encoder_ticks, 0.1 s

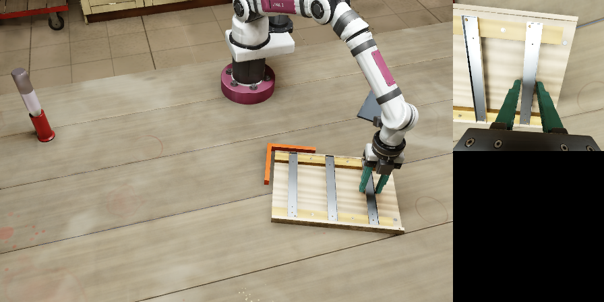R joints -19 60 66 -18 64 24, 490 169 792, 0 -1 -100, 37 93 -1, 29. Camera 1045 -352 1668, -65 18 -74, 26 97 0
1829,2729,2798,1847,2772,2321,29

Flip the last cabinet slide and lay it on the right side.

1829,2726,2798,1846,2775,2320,37
